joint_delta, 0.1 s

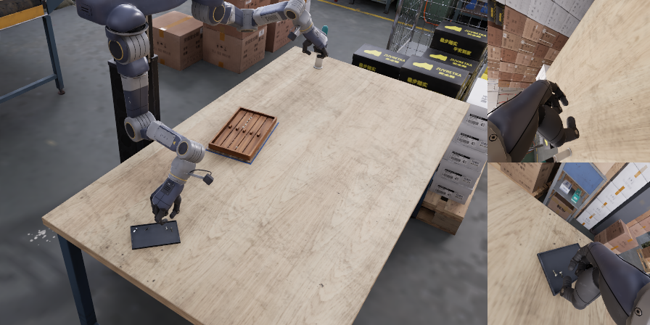R joints 4 8 11 92 -39 -91 76, 390 -405 34, -1 -3 -100, -9 -100 3, 4, tips 18 33 107, 18 61 108, 6 43 74, -10 40 66, -21 39 60. L joints 85 67 -67 106 40 -94 9, 416 497 278, -19 37 -91, -97 -24 11, 13, tips 18 -27 106, 17 -67 107, 7 -43 74, -10 -40 66, -21 -39 59. Torso joints 609. Base. Camera 1098 -1188 1115, -39 68 -62, 84 54 7

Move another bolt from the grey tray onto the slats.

R506503506490496503510500t500500500i501500500m500500500r500500500l500500500 Lt500500501i500500500m500500500r500500500l500500500 B500500500
